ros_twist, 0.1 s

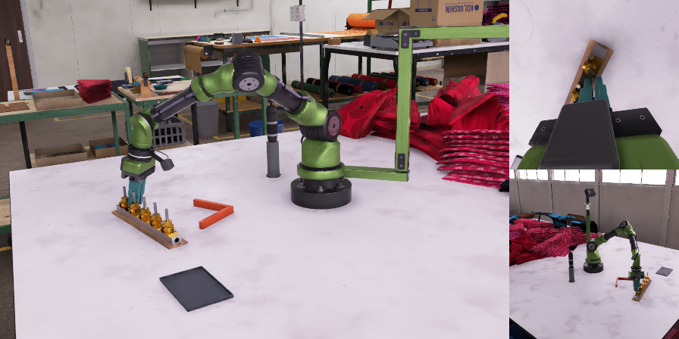R 258 -441 46, 2 -23 -97, -100 -7 0, 8. Camera 1451 399 540, -89 -36 -29, -37 93 -4

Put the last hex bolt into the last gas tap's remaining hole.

twist: {linear: {x: 0.003, y: -0.003, z: -0.013}, angular: {x: 0.00, y: 0.00, z: 0.00}}
gripper: {position: 0.000}
